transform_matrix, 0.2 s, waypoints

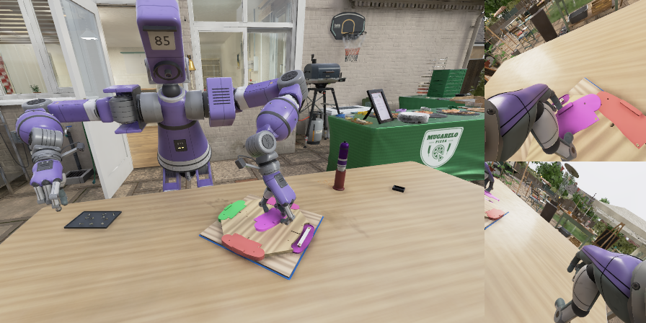R 427 -303 140, 24 9 -97, 91 32 25, 37, tips 15 11 114, 15 83 114, 6 44 74, -10 40 66. L 518 287 70, -15 -12 -98, -80 -56 19, 29, tips 16 -16 110, 16 -77 110, 6 -45 62, -10 -44 55. Base. Camera 1045 99 464, -92 17 -36, 19 98 -3
right matrix: -0.332 0.913 0.236 0.427 0.943 0.320 0.087 -0.303 0.004 0.251 -0.968 0.140; gripper: 0.037; thumb: 0.015 0.011 0.114; index: 0.015 0.083 0.114; middle: 0.006 0.044 0.074; ring: -0.010 0.040 0.066
left matrix: 0.575 -0.803 -0.154 0.518 -0.818 -0.563 -0.118 0.287 0.008 0.194 -0.981 0.070; gripper: 0.029; thumb: 0.016 -0.016 0.110; index: 0.016 -0.077 0.110; middle: 0.006 -0.045 0.062; ring: -0.010 -0.044 0.055
base: 0.000 0.000 0.000

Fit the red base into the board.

right matrix: -0.332 0.913 0.236 0.427 0.943 0.320 0.087 -0.303 0.004 0.251 -0.968 0.139
left matrix: 0.670 -0.728 -0.146 0.517 -0.742 -0.656 -0.138 0.300 0.005 0.201 -0.980 0.052; gripper: 0.014; thumb: 0.017 -0.029 0.107; index: 0.017 -0.066 0.108
